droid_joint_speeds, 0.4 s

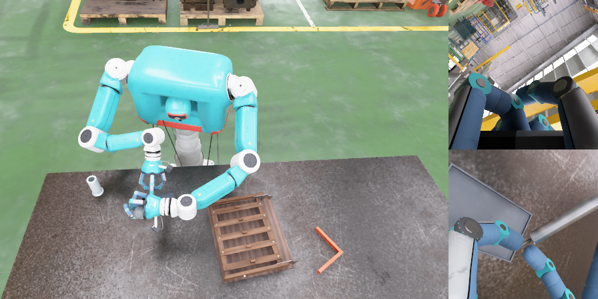R joints 62 18 -56 111 27 -104 151, 469 -9 112, 61 8 -79, 29 -95 12, 5, tips 0 -10 111, 86 0 116, 0 9 111, -84 0 117. L joints 63 25 -49 63 -34 39 14, 603 -48 206, 18 -98 0, 97 17 -18, 0, tips 0 0 113, 5 0 76, 0 -10 75, -8 0 75. Torso joints 370. Base. Camera 1047 340 1105, -65 -8 -76, -18 98 4

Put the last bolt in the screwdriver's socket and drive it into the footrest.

[-0.03, 0.01, -0.01, 0.19, -0.06, -0.08, 0.06, 0.96, 0.000, 0.000, 0.000, 0.010, 0.000, -0.010, 0.000, 0.000, 0.000, -0.015, 0.000, -0.012, 0.07, 0.09, 0.02, -0.04, -0.02, 0.01, -0.01, 1.00, 0.000, 0.000, 0.000, 0.000, 0.000, 0.000, 0.000, 0.000, 0.000, 0.000, 0.000, 0.000, 0.000, 0.000, 0.000, 0.000]
